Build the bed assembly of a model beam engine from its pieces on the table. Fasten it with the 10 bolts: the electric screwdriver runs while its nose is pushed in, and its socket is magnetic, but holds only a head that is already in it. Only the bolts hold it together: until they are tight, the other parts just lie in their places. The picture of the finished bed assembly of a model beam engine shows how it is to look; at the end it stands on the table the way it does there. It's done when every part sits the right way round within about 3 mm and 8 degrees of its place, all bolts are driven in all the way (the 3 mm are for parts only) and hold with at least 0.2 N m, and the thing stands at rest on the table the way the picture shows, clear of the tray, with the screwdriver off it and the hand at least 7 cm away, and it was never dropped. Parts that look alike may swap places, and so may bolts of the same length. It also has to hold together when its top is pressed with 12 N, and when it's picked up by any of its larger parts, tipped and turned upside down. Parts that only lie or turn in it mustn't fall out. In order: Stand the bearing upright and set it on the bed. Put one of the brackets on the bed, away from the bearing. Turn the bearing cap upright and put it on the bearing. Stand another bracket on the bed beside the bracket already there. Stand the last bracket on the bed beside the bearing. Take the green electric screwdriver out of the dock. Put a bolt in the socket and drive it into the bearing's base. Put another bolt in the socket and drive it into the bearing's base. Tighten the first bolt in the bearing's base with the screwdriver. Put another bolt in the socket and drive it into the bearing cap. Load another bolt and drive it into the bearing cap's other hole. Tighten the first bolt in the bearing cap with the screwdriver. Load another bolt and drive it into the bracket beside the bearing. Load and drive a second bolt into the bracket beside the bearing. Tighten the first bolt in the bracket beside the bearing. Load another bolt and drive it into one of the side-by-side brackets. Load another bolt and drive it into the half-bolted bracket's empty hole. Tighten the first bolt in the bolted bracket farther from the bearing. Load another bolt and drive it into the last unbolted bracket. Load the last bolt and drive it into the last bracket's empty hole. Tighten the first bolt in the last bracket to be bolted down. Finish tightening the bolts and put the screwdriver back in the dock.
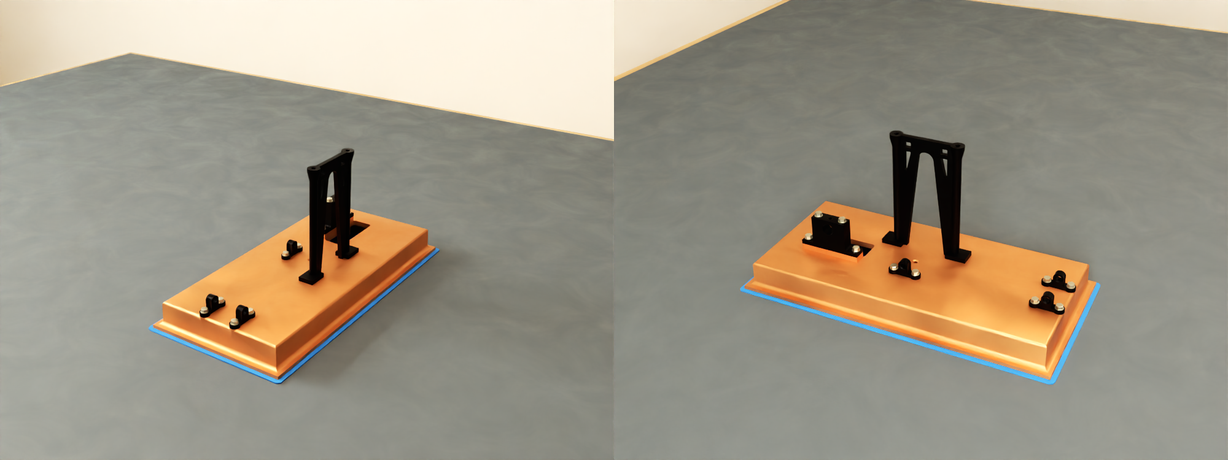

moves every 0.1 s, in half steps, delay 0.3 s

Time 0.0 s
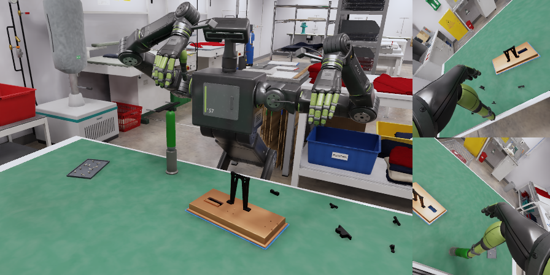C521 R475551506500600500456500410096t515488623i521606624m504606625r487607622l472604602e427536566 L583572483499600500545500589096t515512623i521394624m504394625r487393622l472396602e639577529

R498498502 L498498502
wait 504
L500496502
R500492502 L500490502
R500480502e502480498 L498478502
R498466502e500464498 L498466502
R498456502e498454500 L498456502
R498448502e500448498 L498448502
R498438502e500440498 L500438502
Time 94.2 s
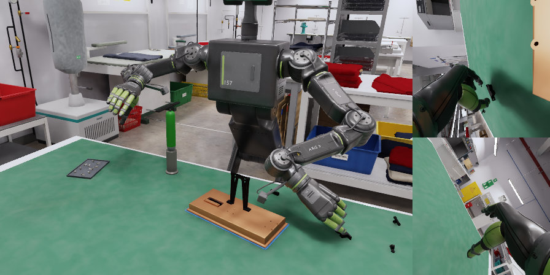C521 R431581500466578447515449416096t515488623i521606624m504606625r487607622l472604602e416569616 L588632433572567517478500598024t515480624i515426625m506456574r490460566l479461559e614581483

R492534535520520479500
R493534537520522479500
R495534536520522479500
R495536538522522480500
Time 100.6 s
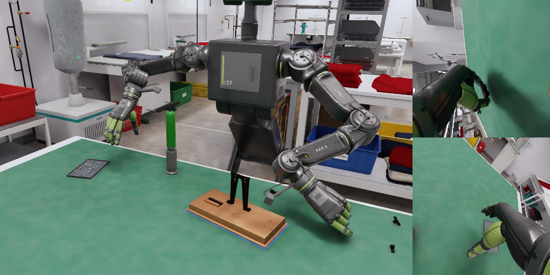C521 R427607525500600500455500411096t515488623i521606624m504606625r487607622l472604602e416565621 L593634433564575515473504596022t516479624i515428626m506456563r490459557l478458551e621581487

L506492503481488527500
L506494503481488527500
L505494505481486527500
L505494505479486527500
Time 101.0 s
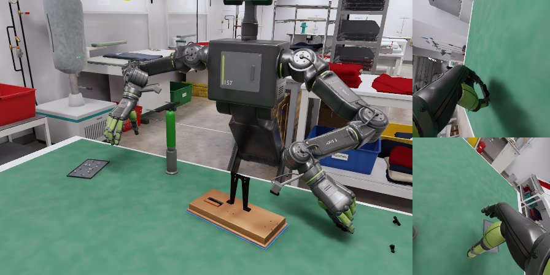C521 R427607525500600500455500411096t515488623i521606624m504606625r487607622l472604602e416565621 L593633433546589508462511592022t516479624i515428626m506455563r490458556l478458551e628580490

L507494505479488527500
L507496505480488529500
L507496505480486529500e531480518
L507496505481486527500
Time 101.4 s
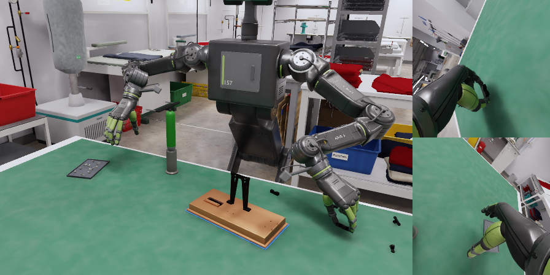C521 R427607525500600500455500411096t515488623i521606624m504606625r487607622l472604602e416565621 L593633433528596500451515586022t516479624i515428626m506455563r490458556l478458551e633578494

L505496505481488527500
L505498507481488527500
L505498507481488527500
L505498505479488527500
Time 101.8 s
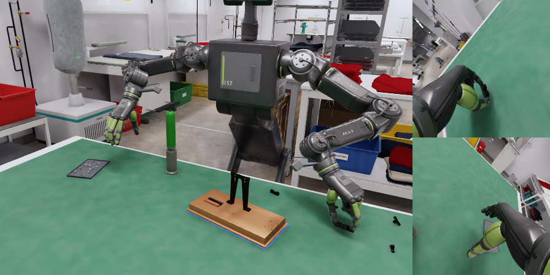C521 R427607526500600500455500411096t515488623i521606624m504606625r487607622l472604602e416565621 L594632434508599487440515578022t516479624i515428626m506455563r490458556l478458551e641575498

L505498505479486527500
L505498507481486527500
L507498507481488527500
L505498507480488529500
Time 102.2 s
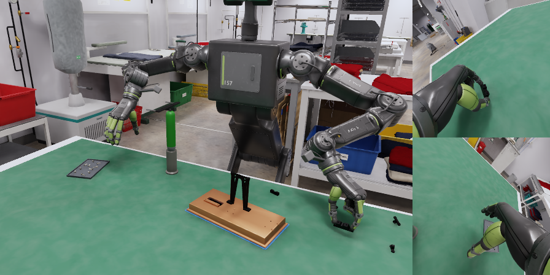C521 R427607526500600500455500411096t515488623i521606624m504606625r487607622l472604602e416565621 L594632434487594470428512569022t516479624i515428626m506455563r490458556l478458551e647570504

L505500505481486527500
L503504505481488525500
L503508505484490521500
L504514503489492514500
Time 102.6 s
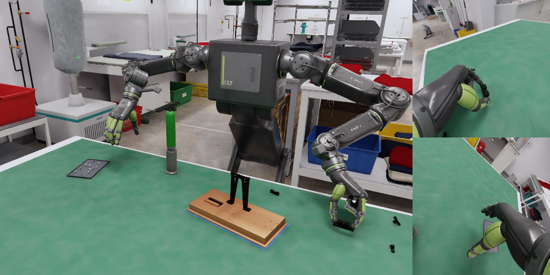C521 R427607526500600500455500411096t515488623i521606624m504606625r487607622l472604602e416565621 L595632435472585455420505560022t516479624i515428626m506455563r490457556l478458551e651567507

L502518502495496507500
L500512502
hold
hold
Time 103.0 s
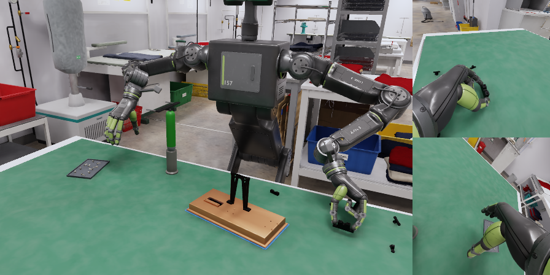C521 R427607526500600500455500411096t515488623i521606624m504606625r487607622l472604602e416565621 L595634435464575445416500554022t516479624i515428626m506455563r490457556l478458551e651568508

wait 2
L500502500
L500506500
L500508500
L500506500
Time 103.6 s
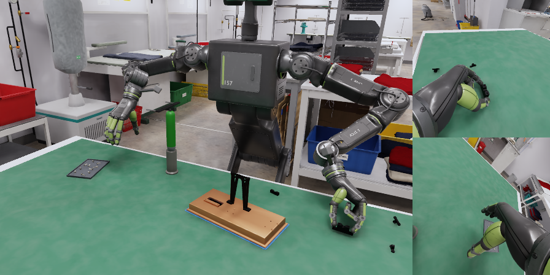C521 R427607526500600500455500411096t515488623i521606624m504606625r487607622l472604602e416565621 L595635435464575444415499553022t516479624i515428626m506455563r490457556l478458551e651569509

L500504500
hold
hold
hold
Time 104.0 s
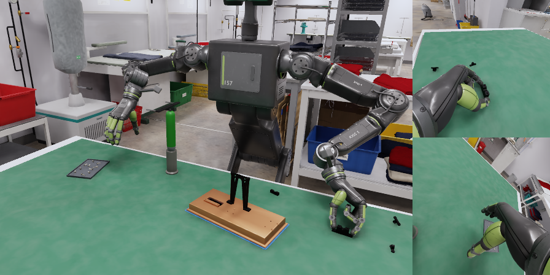C521 R427607526500600500455500411096t515488623i521606624m504606625r487607622l472604602e416565621 L595637435464575444415499553022t516479624i515428626m506455563r490458556l478458551e651571509

hold
Lt500488497i501512497
Lt500492498i501508498m500501503r500501502l500501501
Lt500500499i500500499m500502507r500501504l501502505
Lt500504500i500496500m500500508r500502508l500501505
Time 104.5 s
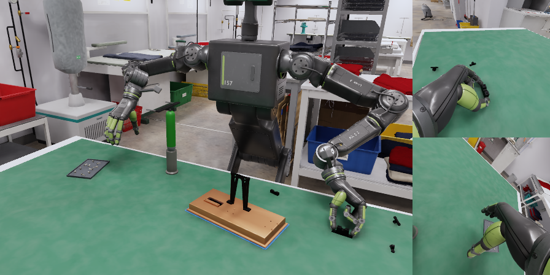C521 R427607526500600500455500411096t515488623i521606624m504606625r487607622l472604602e416565621 L595637435464575444415499553022t515479624i515428626m506455563r490457556l478458551e651571509

Lt500504500i500495500m500499507l500501504
Lm500500506r500500504
Lr500500502l500500502
Lr500500502
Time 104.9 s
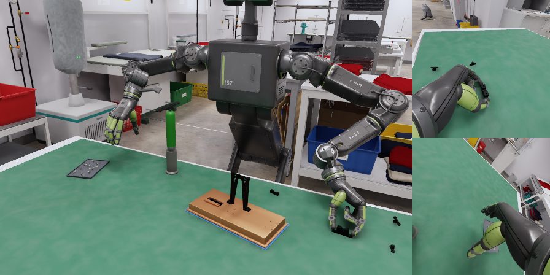C521 R427607526500600500455500411096t515488623i521606624m504606625r487607622l472604602e416565621 L595637435464575444415499553024t515480624i515426625m506456570r490459562l478460556e651571509

L502496500
L500488500l501500501
L501478504
L507476516
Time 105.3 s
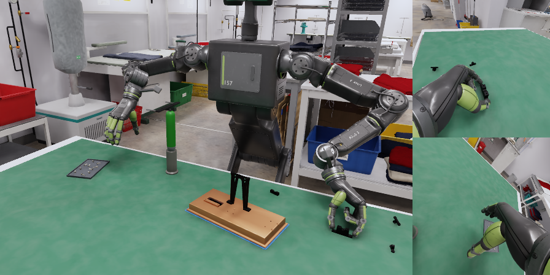C521 R427607526500600500455500411096t515488623i521606624m504606625r487607622l472604602e416565621 L595637435464575444415499553028t515483624i515423625m506457575r490460565l478460558e651571509

L513482527l500501501
L515490527
L513494521
L506498511
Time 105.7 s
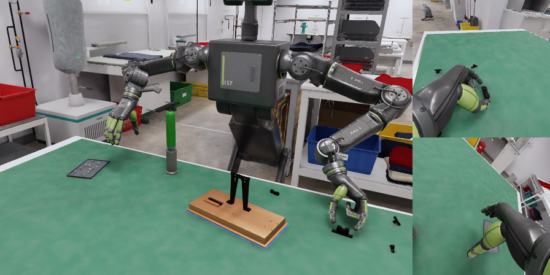C521 R427607526500600500455500411096t515488623i521606624m504606625r487607622l472604602e416565621 L596633437464575444415499553028t515483624i515423625m506457575r490460566l479460558e652567509

hold
hold
hold
hold
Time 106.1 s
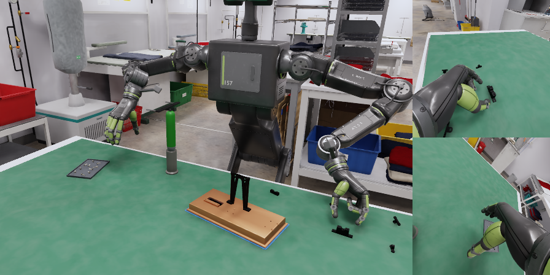C521 R427607526500600500455500411096t515488623i521606624m504606625r487607622l472604602e416565621 L599633441464575444415499553028t515483624i515423625m506457575r490460566l478461559e654562509

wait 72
Lt500498500i500503500
L498498498498506498500t500496500i500504500m500500499
L498498491499516494500t501489499i501511499m500500497r500500498l501499498
L496496487502524488500t501482497i502517497r500500497
L493494482503530484500t500502500i500498500m500500501r500500501l500500501
L491496480503532484500i499492501r500500502l500500502
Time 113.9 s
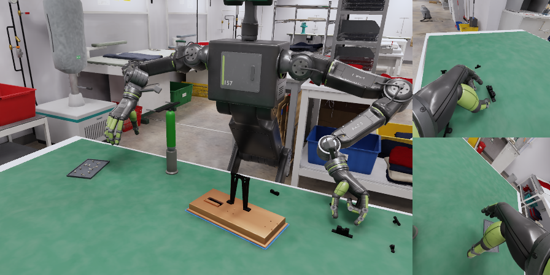C521 R427607526500600500455500411096t515488623i521606624m504606625r487607622l472604602e416565621 L598633440463575446419501558022t515479624i516428625m506457574r490460566l479461559e654561509

L491496480503532484500t499511502
L493494480501532484500l500500501
L493494482501532484500
L491496482503532484500
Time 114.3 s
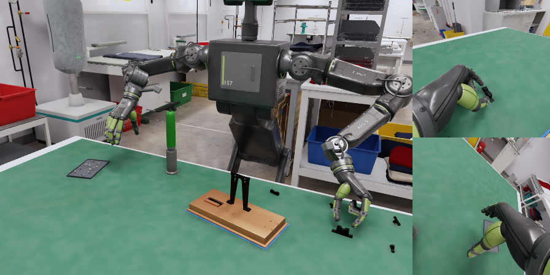C521 R427607526500600500455500411096t515488623i521606624m504606625r487607622l472604602e416565621 L596632436460581457435509576022t515479624i516427625m506457574r490460566l479460559e655557509

L491494482503534484500
L491494482503534484500
L491496482503532484500
L489496482501532484500
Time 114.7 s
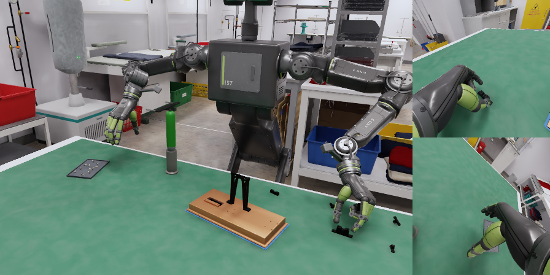C521 R427607526500600500455500411096t515488623i521606624m504606625r487607622l472604602e416565621 L595632433461586467454514588024t515481625i515426625m506457574r490460566l478461560e655555508

L489496482501532484500
L491496482503532484500
L491498482503532484500
L491498482501532484500
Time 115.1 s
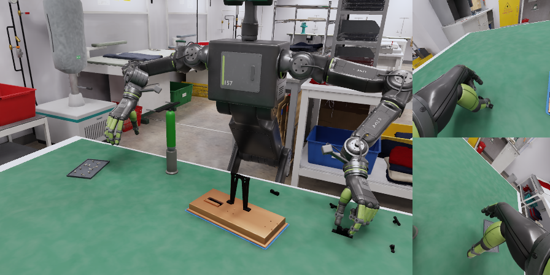C521 R427607526500600500455500411096t515488623i521606624m504606625r487607622l472604602e416565621 L593632429465591477480516597025t515481625i515426625m506457574r490460566l478461560e655554508

L491498482501534482500
L489496482503534482500
L489496482503532484500
L491496484501534484500
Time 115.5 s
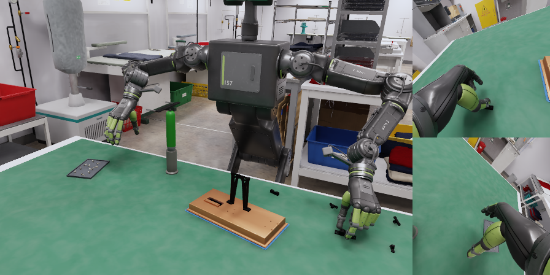C521 R427607526500600500455500411096t515488623i521606624m504606625r487607622l472604602e416565621 L591632425473595488510515598025t515481625i515426625m506457574r490460566l478461560e653557505

L490498486501534484500
L490496488501534486500
L489496492500536488500
L493496493500536488500
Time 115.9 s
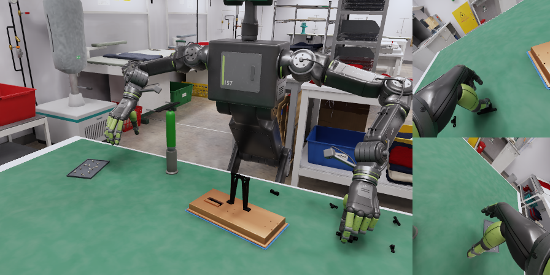C521 R427607525500600500455500411096t515488623i521606624m504606625r487607622l472604602e416565621 L589631421481598494533512594025t515481625i515426625m506457574r490460566l478461560e650559503

L495498495500536488500
L496498497500536490500
L496496499499536492500e484506485
L498496502499536492500
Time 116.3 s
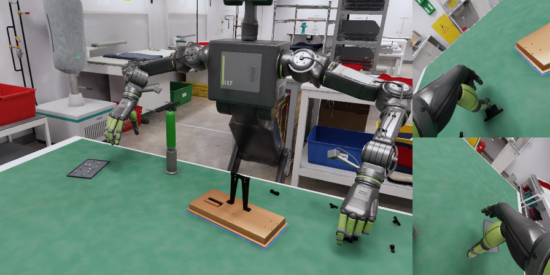C521 R427607525500600500455500411096t515488623i521606624m504606625r487607622l472604602e416565621 L587631419490599499557507582025t515481625i515426625m506457574r490460566l478461560e647561499

L500496502499536492500
L501498506499536494500
L502496509499536496500
L504496511498536498500
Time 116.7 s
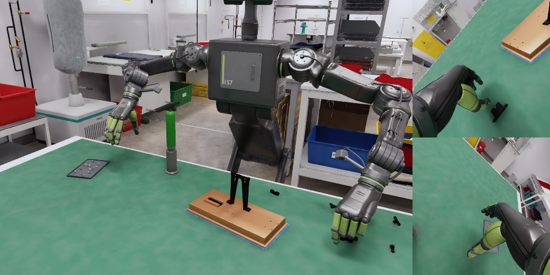C521 R427607525500600500455500411096t515488623i521606624m504606625r487607622l472604602e416564621 L587631419496600500578503563025t515481625i515426625m506457574r490460566l478461560e644563496

L504496513500536498500
L505496515500536498500
L507496516500536500500
L507496516500536500500
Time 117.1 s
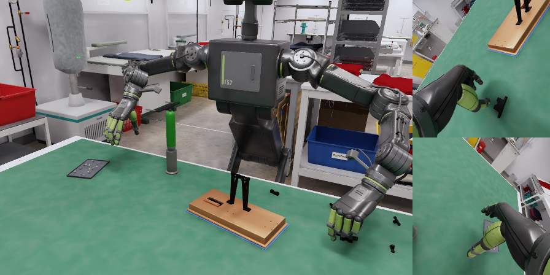C521 R427607525500600500455500411096t515488623i521606624m504606625r487607622l472604602e416564621 L588631421499600500593501536025t515481625i515426625m506457574r490460566l478461560e640566494

L507496516500536500500
L507496516500538500500
L507496516500536498500
L505496515500536498500
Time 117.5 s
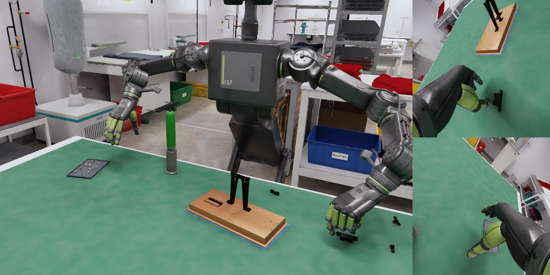C521 R427607525500600500455500411096t515488623i521606624m504606625r487607622l472604602e416564621 L589630424499600500600501509024t515481625i515426625m506457574r490460566l478461560e637568492

L505496515500536500500
L505498515500536500500
L507498516500536500500
L507496516500536500500
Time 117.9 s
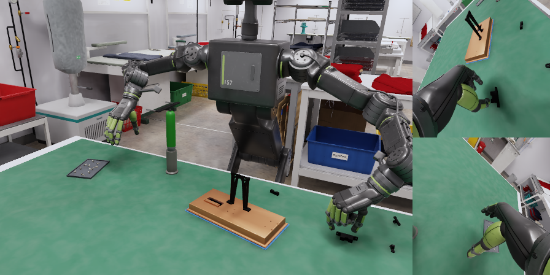C521 R427607525500600500455500411096t515488623i521606624m504606625r487607622l472604602e416564621 L590630427499600500598501481025t515481625i515426625m506457574r490460566l478461560e633569489

L505496515500532500500
L506496513500526498500
L502496509500520498500
L503498505502512500500
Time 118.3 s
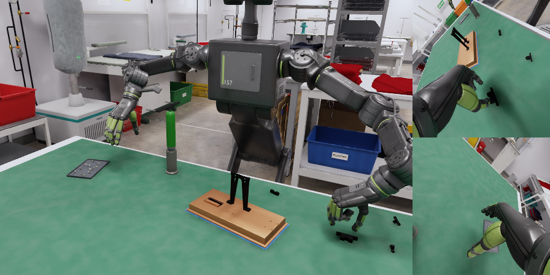C521 R427607525500600500455500411096t515488623i521606624m504606625r487607622l472604602e416564621 L592630429499600500591501458024t515481625i515426625m506457574r490460566l478461560e630569487

hold
L500498502
Le504492499
hold
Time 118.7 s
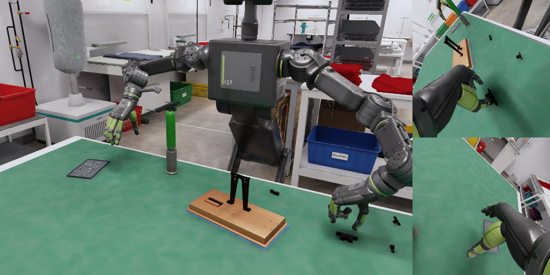C521 R427607525500600500455500411096t515488623i521606624m504606625r487607622l472604602e416564621 L593630431499600500584501446025t515481625i515426625m506457574r490460566l478461560e628570485

hold
hold
hold
hold
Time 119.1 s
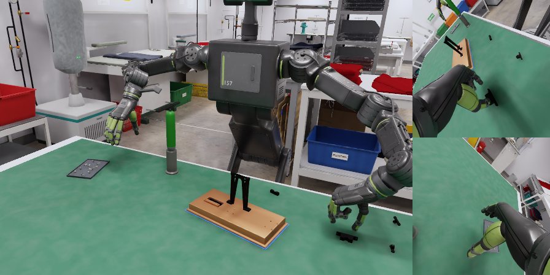C521 R427607525500600500455500411096t515488623i521606624m504606625r487607622l472604602e416565621 L592630431499600500585501447024t515481625i515426625m506457574r490460566l478461560e628569485

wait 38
L500498502498498500500
L500498502498490500500
L500498500500480500500
L500498500500472500500
L502498498500468500500
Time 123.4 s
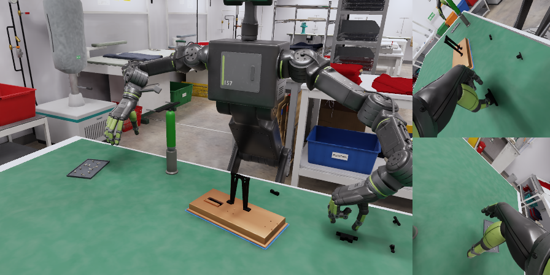C521 R427607525500600500455500411096t515488623i521606624m504606625r487607622l472604602e416565621 L592630431500600500586500449024t515481625i515426625m506457574r490460566l478461560e629568485

L502498498500464500500
L500498500500464500500
L500500500500464500500
L498498500500464502500
